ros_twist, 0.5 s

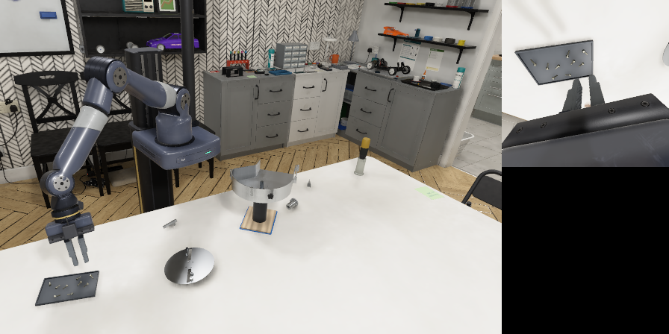R 399 -506 86, 37 -2 -93, 24 97 8, 16. Base. Camera 1225 -650 776, -65 61 -46, 66 75 5

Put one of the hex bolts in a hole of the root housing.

twist: {linear: {x: -0.018, y: 0.024, z: -0.055}, angular: {x: -0.15, y: -0.78, z: 0.50}}
gripper: {position: 0.016}
cmd_vel: {linear: {x: 0.000, y: 0.000}, angular: {z: 0.000}}
